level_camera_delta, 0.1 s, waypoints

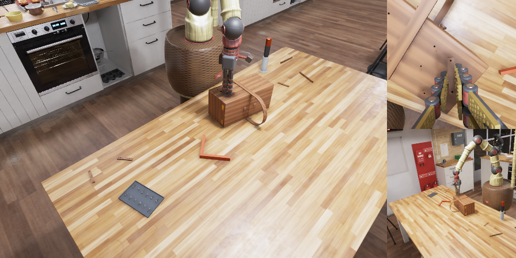R 144 642 981, 0 100 1, -34 1 -94, 10. Base. Camera 1587, -2 67 74, 100 2 0

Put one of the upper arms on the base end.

R500508501500499500490
